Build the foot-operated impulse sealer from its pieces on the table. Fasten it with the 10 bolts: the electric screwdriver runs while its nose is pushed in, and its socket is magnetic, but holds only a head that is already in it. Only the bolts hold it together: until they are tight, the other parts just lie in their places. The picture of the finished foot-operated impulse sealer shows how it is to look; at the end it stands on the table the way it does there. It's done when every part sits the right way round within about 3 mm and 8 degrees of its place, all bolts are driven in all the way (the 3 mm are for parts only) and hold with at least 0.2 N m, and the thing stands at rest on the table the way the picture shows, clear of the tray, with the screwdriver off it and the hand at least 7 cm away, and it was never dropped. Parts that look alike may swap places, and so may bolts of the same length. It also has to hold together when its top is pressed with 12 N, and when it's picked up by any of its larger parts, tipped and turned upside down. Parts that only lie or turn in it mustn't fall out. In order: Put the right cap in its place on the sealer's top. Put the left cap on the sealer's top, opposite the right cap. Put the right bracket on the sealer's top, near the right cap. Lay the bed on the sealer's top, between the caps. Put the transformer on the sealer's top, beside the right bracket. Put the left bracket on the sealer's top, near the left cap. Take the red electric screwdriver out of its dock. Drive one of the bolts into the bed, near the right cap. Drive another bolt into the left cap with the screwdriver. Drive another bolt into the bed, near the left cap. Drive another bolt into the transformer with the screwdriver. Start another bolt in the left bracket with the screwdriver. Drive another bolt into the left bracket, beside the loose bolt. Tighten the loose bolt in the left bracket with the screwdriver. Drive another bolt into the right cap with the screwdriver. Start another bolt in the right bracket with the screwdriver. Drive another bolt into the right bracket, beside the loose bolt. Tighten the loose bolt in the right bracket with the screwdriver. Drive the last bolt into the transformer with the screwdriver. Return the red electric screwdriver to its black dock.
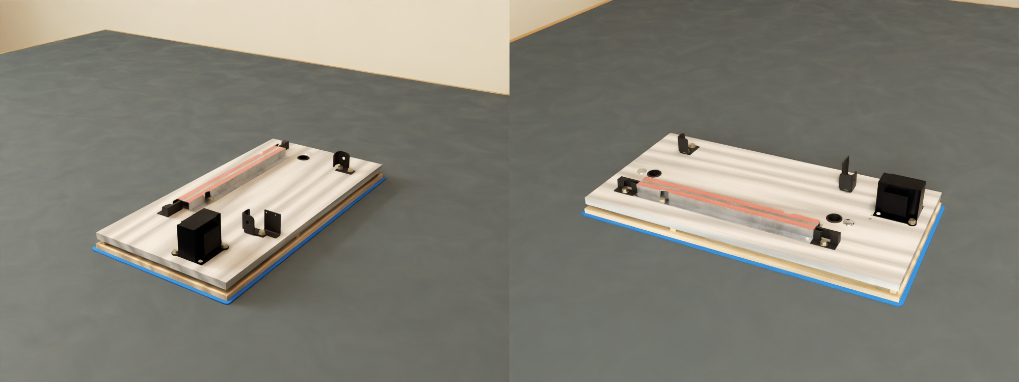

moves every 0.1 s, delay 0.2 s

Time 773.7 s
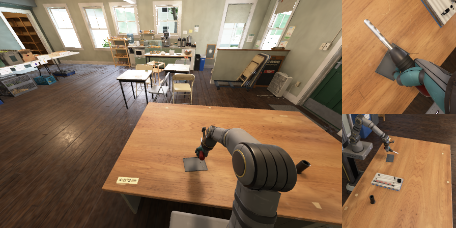C536 R533652353423561518556579476000t530555585i516530560m504529559e549556284

R468522479493534515500
R474523480493531513500
R481524483493526511500t497506497
R488524487495520508500i501507484
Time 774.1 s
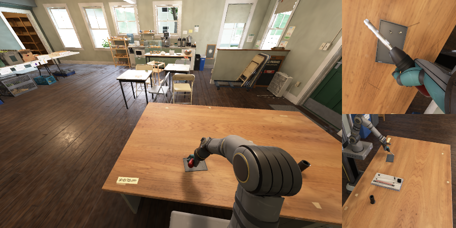C536 R521658348424549544529585456000t530555585i516530560m504529559e548555282

R494523492e507507513
R499519496498507502500
R501514499m501511487
R502509500
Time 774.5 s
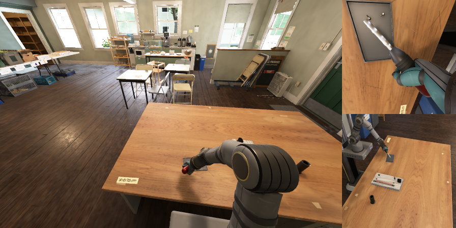C536 R517665344430545556512584447000t530555586i516530560m504529559e550557286

Rt498507496
hold
R501500500499500499500i502507485
hold
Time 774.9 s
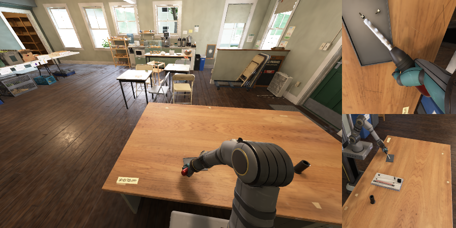C536 R518668344431545557510584447000t530555586i516530560m505529559e551558288

hold
hold
Rm499510487
Rt498507495
